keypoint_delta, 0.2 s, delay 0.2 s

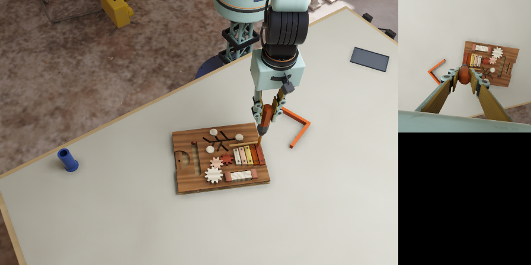R 194 879 644, 1 100 -1, -99 1 -14, 33. Base. Camera 1103, -1 83 55, 100 1 0

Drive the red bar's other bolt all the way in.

R500499501467501493533501504
